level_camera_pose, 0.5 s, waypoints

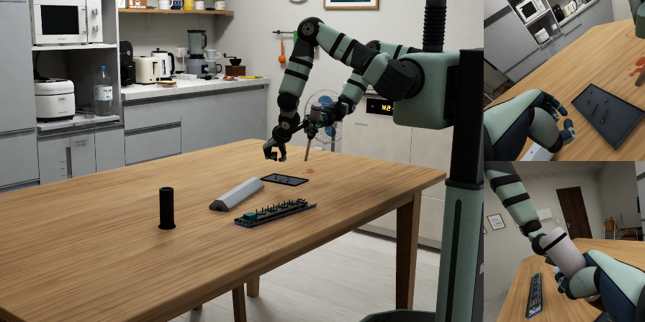R 248 364 2058, -2 34 -94, -99 -13 -3, 0, tips 12 41 100, 18 43 103, 4 30 97, -9 37 99. L 129 481 2067, 21 95 21, 73 -1 -68, 2, tips 14 -29 90, 15 -50 92, 6 -36 62, -9 -34 55. Base. Camera 1326, 0 23 97, 100 -1 0
R562591764498534406401487497000t500500500i500500500m500500500r500500500 L532620767521595521573499432002t500500500i500500500m500500500r500500500 B500500500

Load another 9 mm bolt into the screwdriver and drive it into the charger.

R585605775520565427418470451000t509523487i498478484m500498499r500498499 L533623777511596526597496474002m500500499
